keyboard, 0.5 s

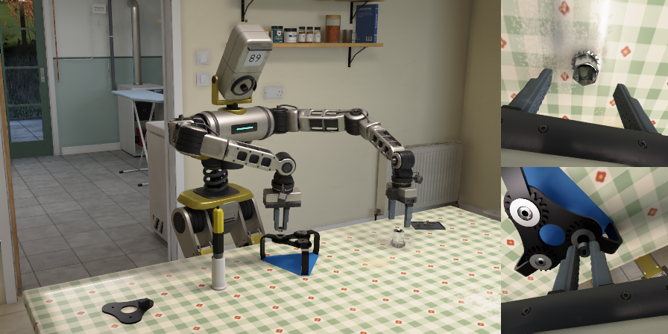R 98 582 1696, -2 99 14, -99 0 -16, 15. L 510 608 1843, 0 100 0, 35 0 -94, 80. Base. Camera 703, 0 23 97, 100 0 0

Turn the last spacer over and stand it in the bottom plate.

R> d1 f8 s1 x15
